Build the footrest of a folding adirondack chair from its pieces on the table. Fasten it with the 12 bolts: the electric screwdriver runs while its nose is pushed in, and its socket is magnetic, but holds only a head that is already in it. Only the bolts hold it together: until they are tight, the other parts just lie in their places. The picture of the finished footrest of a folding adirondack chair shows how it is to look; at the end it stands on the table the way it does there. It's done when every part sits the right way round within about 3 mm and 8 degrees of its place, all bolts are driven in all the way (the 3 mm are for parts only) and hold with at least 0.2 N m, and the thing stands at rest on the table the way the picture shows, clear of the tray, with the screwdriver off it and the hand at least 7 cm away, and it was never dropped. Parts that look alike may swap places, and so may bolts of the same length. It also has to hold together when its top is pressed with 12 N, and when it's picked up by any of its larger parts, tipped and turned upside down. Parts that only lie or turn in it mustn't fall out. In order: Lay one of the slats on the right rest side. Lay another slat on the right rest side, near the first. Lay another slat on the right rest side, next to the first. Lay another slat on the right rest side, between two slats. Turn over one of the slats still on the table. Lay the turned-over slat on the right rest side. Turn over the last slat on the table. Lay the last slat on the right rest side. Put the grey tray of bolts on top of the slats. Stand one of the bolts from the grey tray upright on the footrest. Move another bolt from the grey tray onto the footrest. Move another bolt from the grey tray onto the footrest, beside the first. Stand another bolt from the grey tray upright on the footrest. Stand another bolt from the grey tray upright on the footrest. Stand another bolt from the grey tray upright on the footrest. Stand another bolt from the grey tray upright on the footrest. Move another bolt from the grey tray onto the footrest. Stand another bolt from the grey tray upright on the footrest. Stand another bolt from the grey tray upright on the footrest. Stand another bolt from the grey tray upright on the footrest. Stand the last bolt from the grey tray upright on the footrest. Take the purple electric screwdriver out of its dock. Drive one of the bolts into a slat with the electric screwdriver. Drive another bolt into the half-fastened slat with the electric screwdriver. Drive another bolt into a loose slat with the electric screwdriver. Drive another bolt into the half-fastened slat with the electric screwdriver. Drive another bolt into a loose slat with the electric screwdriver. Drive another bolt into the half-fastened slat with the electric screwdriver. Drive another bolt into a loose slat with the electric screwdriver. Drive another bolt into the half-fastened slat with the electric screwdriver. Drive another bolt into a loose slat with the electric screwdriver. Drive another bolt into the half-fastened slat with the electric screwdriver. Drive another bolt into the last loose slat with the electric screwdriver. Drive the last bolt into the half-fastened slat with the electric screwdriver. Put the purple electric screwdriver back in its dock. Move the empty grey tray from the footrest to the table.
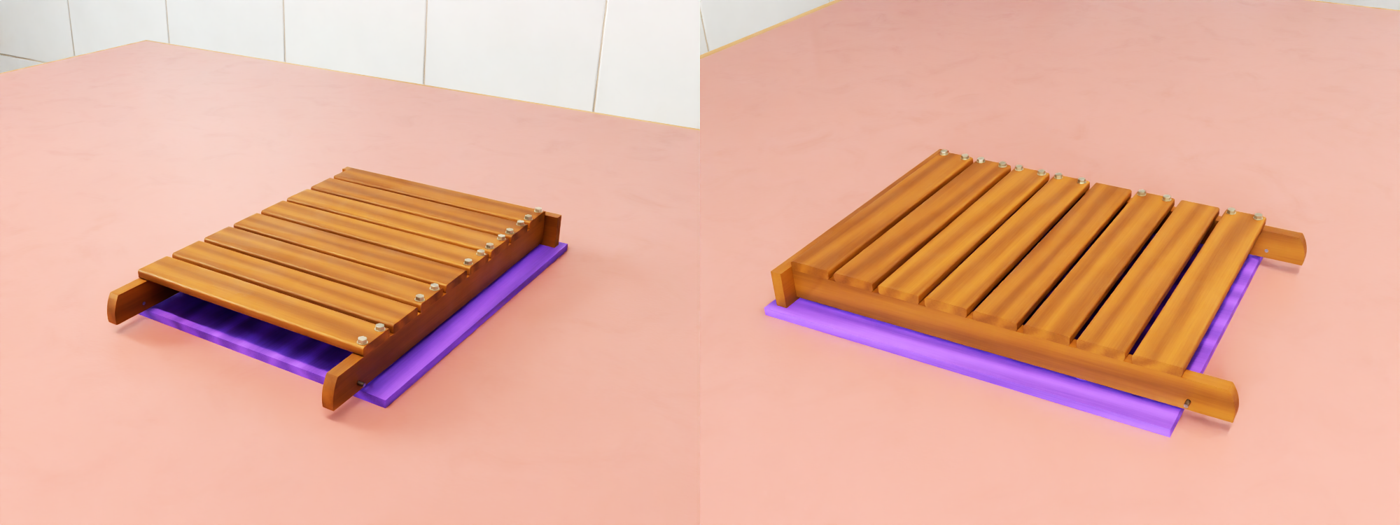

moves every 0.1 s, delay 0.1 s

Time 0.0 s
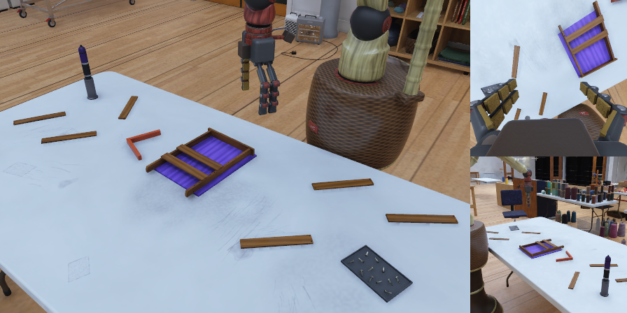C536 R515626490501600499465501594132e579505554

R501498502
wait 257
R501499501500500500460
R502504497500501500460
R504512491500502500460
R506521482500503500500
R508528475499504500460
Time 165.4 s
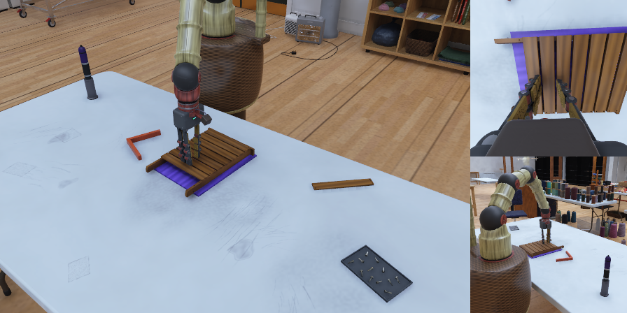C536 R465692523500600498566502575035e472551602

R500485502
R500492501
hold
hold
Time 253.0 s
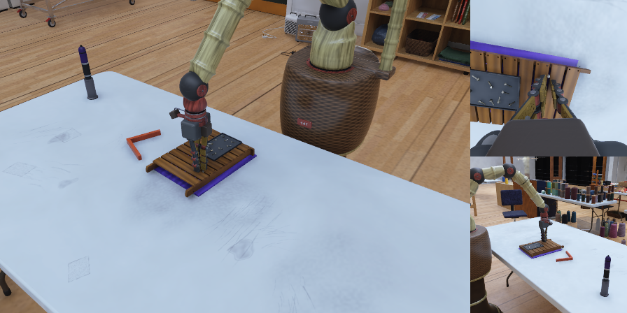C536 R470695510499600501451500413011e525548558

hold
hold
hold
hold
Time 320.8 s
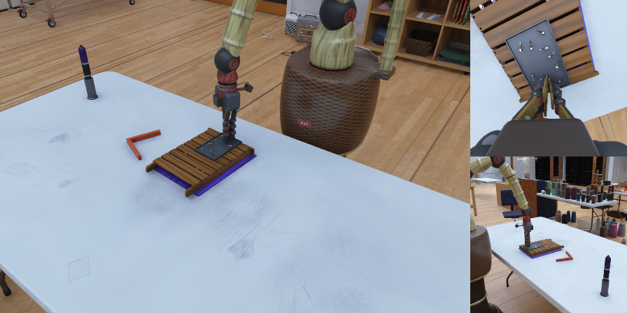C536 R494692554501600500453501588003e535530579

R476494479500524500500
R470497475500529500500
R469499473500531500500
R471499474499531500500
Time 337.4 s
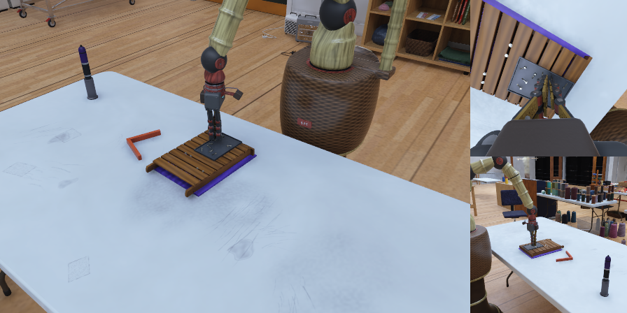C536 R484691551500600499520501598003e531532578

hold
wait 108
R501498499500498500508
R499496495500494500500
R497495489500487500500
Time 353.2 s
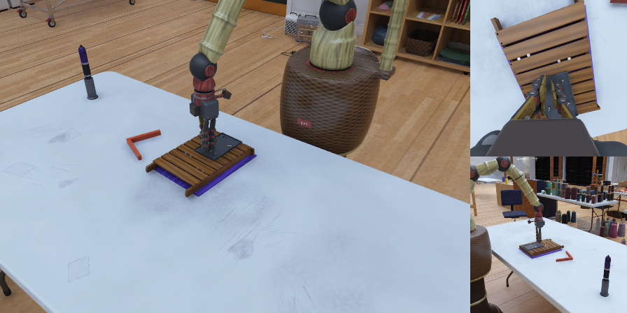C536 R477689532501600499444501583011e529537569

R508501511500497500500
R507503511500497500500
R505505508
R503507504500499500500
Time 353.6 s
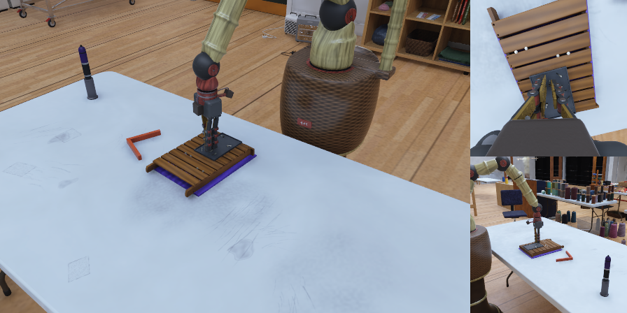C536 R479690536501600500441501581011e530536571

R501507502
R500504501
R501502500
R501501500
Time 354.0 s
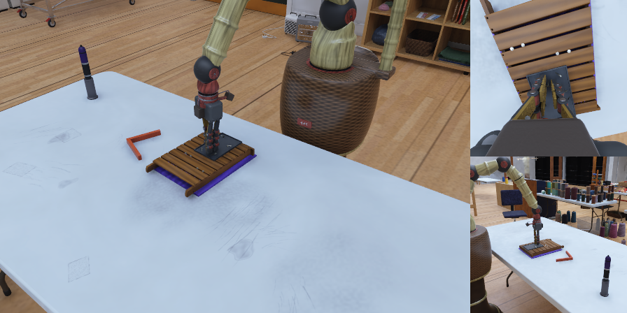C536 R479694536501600500440501580011e528538570

R501501501
hold
hold
R501498500500500500496
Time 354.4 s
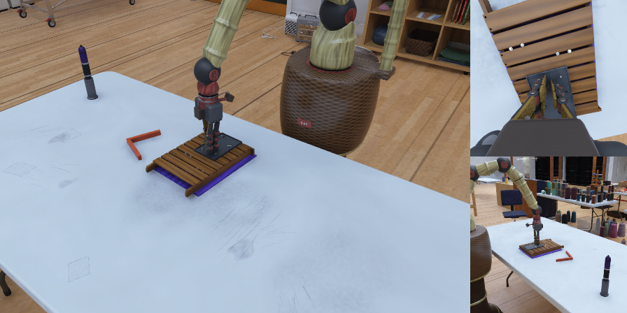C536 R479694536501600500440501580011e528538570

hold
hold
hold
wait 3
R501498501500500501497
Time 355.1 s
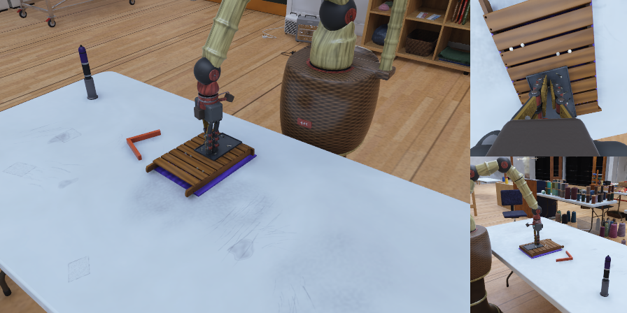C536 R479694536501600500440501580007e528538570

hold
hold
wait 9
R501497500
R500492499500502500500
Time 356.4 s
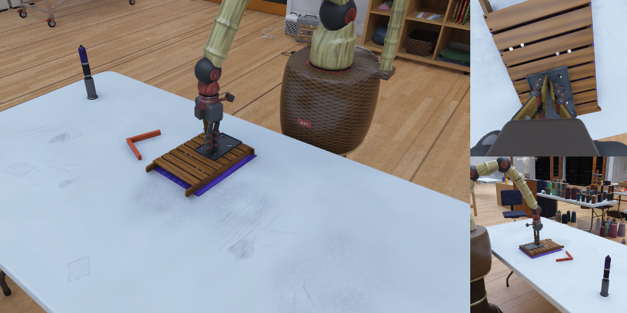C536 R479694536500600500440500580006e528538570

R499487498499505500500
R496488495499512500500
R493492491500520500500
R489496487500527499500
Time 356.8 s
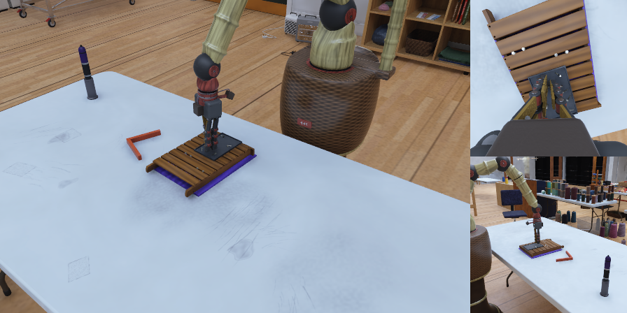C536 R478690535500600499451501587006e529537570

R488497485500530499500
R489498485500531500500
R490498485500532501500
R490498486500532501500
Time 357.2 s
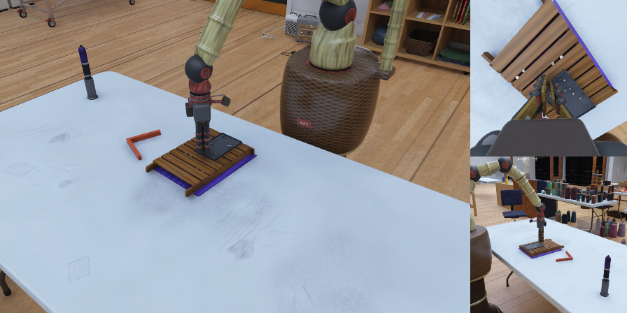C536 R474690529501600499489501599006e527539568

R489498486500532500500
R489499486499532500500
R489499487499530501500
R492500490500525501500
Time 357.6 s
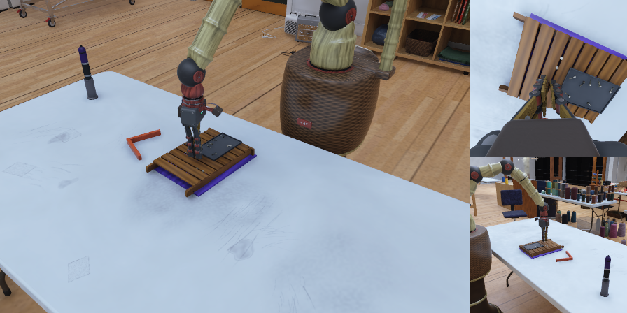C536 R468690521500600498542502591006e524543564

R494500492500519500500
R497501494499513500500
R499502496499507501500
R500501499500503501500
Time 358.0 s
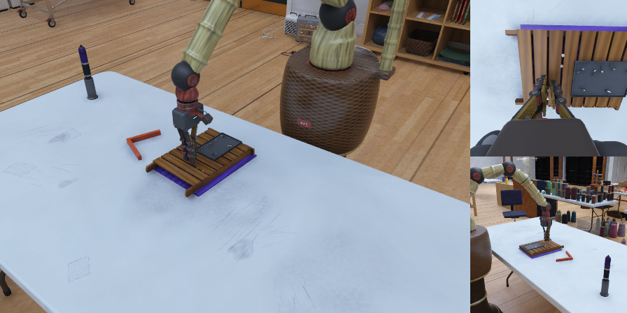C536 R466691517499600498564502577006e523546562

R500499500500501500500
hold
hold
hold
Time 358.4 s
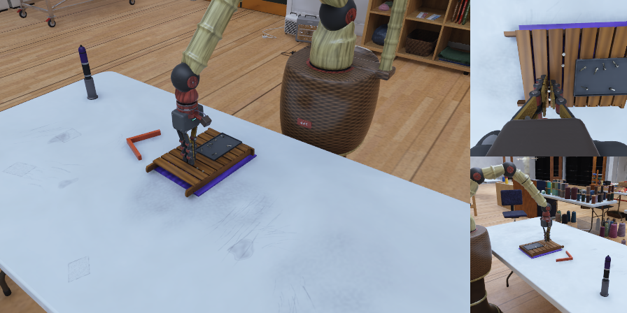C536 R465692517499600498565502576006e523546562

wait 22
R501497501
hold
R501500501
R502505501
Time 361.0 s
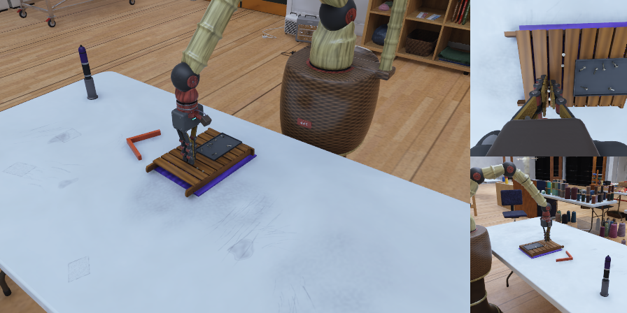C536 R465691517499600498565502576006e523546562

R502507500
R501505500
R501502500
R501501501
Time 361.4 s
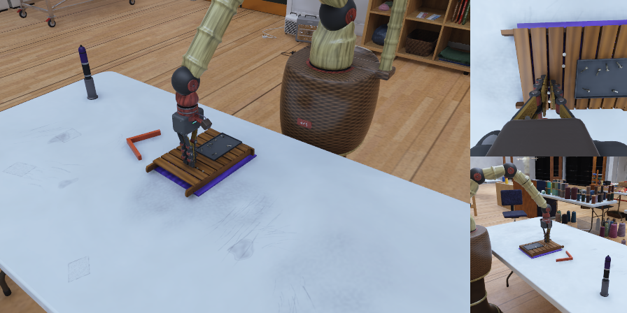C536 R465694517499600498565502576006e522548561

R501500501
R501499501500500500503
R501499500
hold
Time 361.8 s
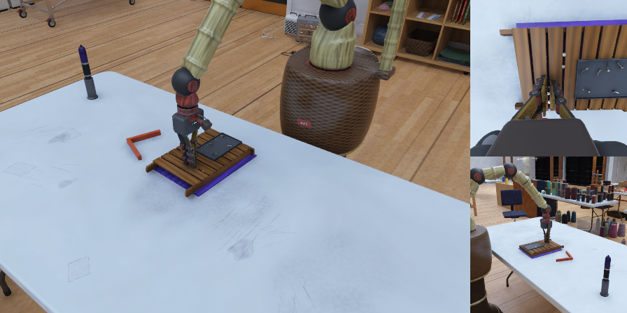C536 R466695517499600498565502576006e522548561

hold
hold
hold
hold
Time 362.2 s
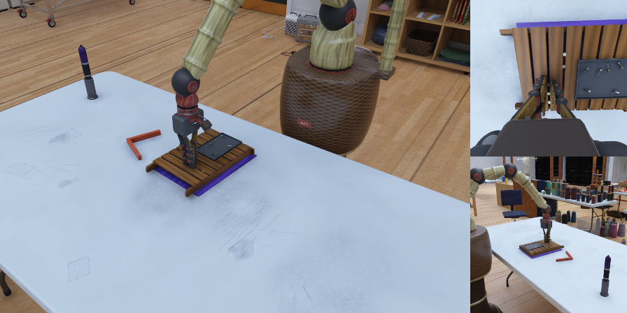C536 R466695517499600498565502576009e522548561

hold
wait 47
R501495501500500500505
R502488502
R505484508500501500500
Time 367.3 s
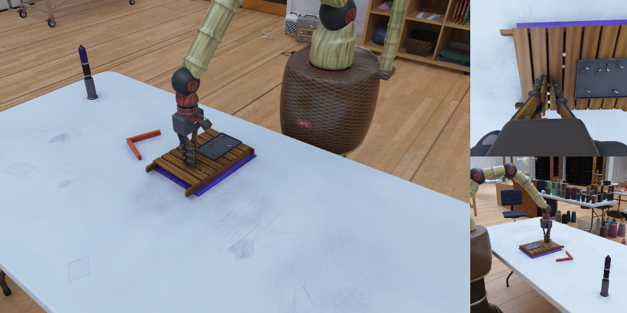C536 R466693517499600498565502576009e522547562

R512485518500504500500
R518489528500506500500
R523493536500507500497
R523497538500507500500
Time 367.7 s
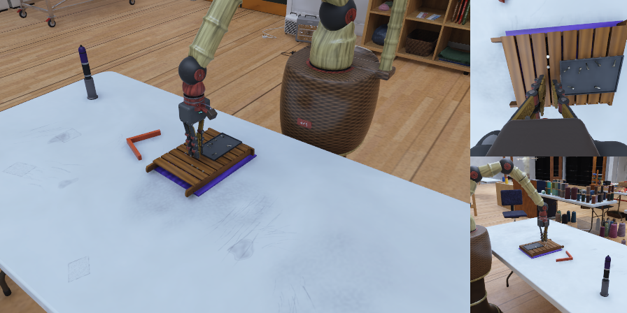C536 R473689528499600498571502571014e527538568

R520500532501506500500
R515503525501504500500
R512505518501503499500
R508506512
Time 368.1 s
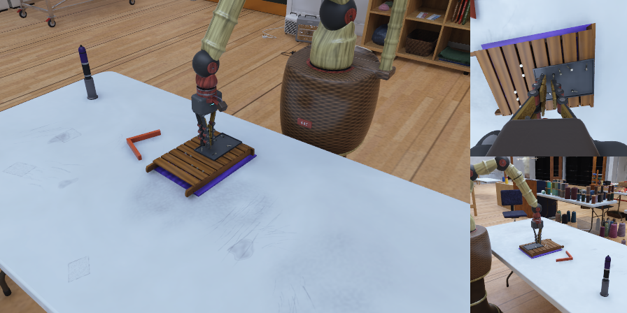C536 R479690539499600498575502566011e529535573

R504507506500501500500
R502507503
R501505501
R501503500
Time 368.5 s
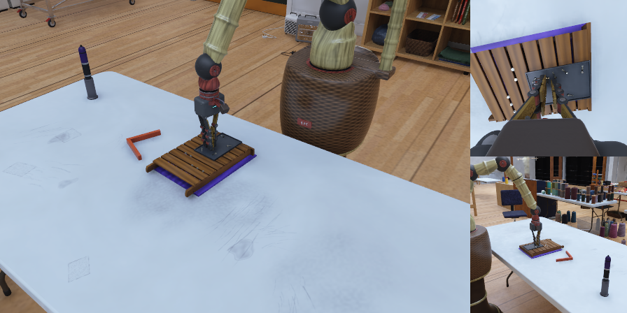C536 R480694541499600498576502565011e528536573

R501502500
R501501500
hold
R501501500500500500495
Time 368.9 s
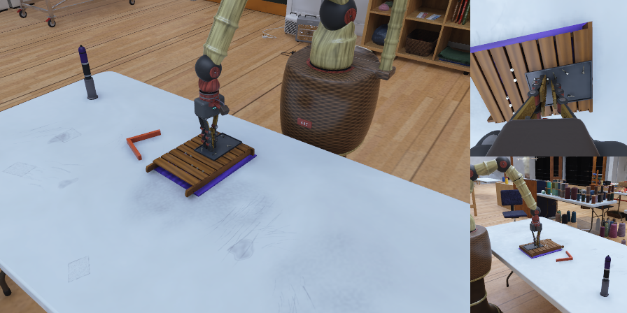C536 R480695541499600498576502565011e528537573

R501501500500500500495
R501501500500500500495
hold
hold
R501500501500500500495
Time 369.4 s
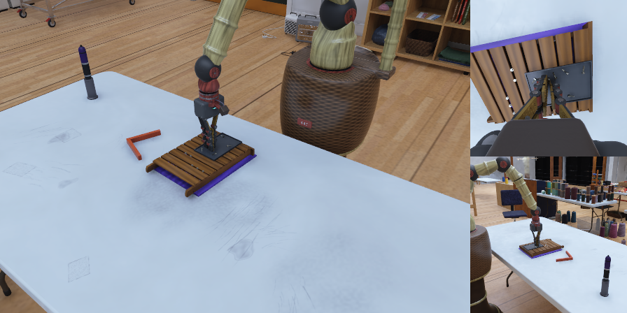C536 R480695541499600499576501565004e527538573

R501497501
hold
R501500501
hold
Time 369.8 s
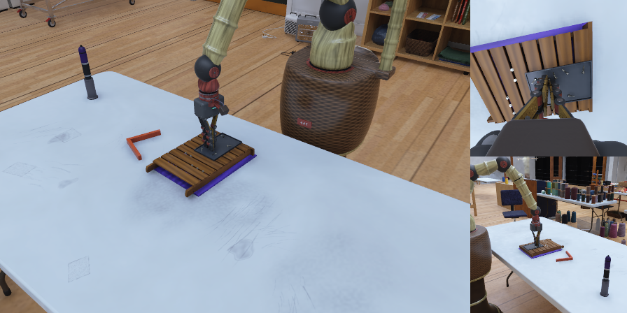C536 R480695541500600499576501565003e528537573

hold
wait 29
R501495500
R501489499
R497486492500495501500
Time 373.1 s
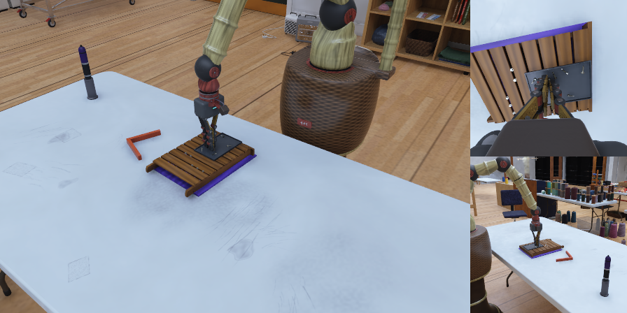C536 R480693541499600499576501565003e528536573

R491487484500489500500
R486492476500485500500
R484498472500482500500
R486502474500484500500
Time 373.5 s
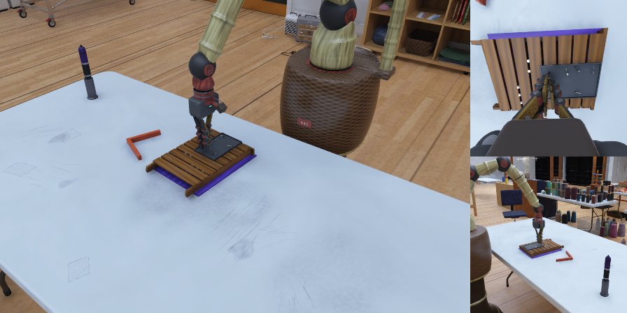C536 R475690532500600499560501580003e527538569

R489503481499488500500
R493504488499491501500
R497506494499495501500
R499506497
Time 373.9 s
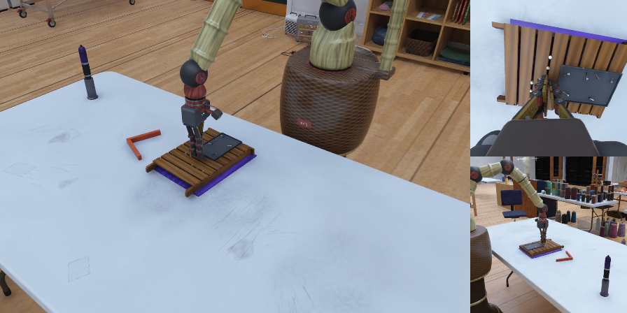C536 R471693525500600499549501587003e524543565

R500504499500499500500
R500503500
R500502500
hold
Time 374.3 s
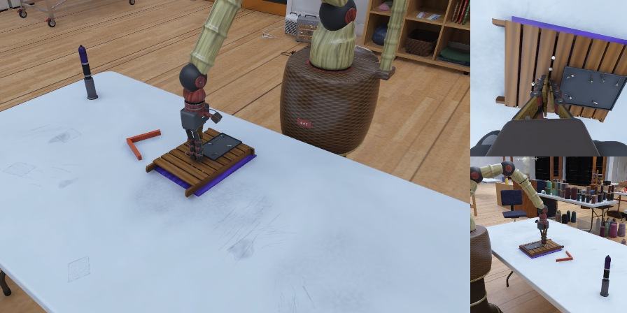C536 R470695525500600499548501588003e523545565

hold
R501498501500500500514
hold
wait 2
R501499500500500500505
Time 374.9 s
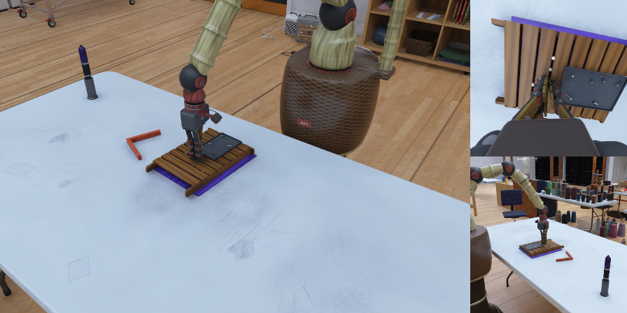C536 R470695525500600499548501588006e523545565

hold
R502499501500500500493
hold
hold
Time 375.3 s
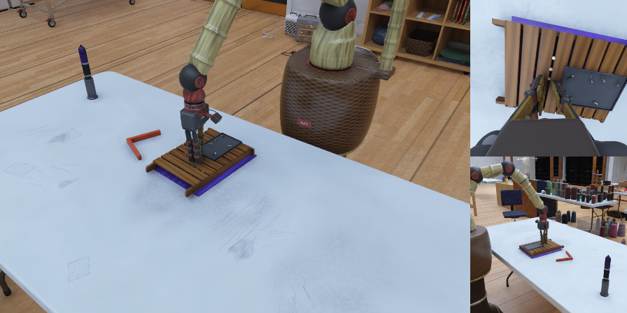C536 R470695525500600499548501588019e523545565

hold
hold
hold
hold
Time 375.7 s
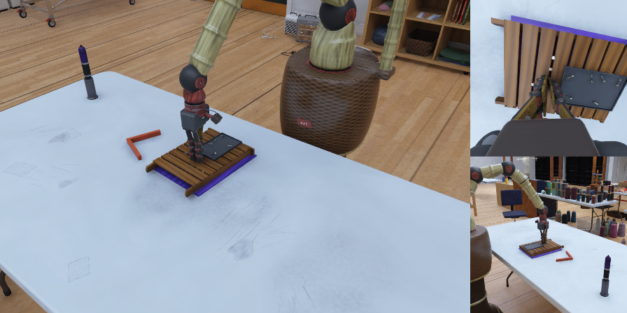C536 R470696525500600499548501588006e523545565

hold
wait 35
R501498501500500501505
R501493501
R502486502
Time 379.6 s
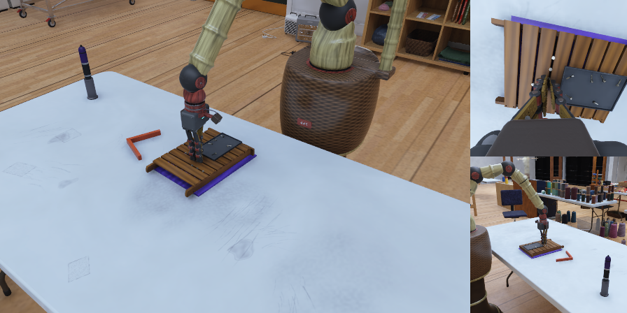C536 R470695525499600499548501588006e524544565

R506483511
R512486521
R516490529
R518494533500499499500
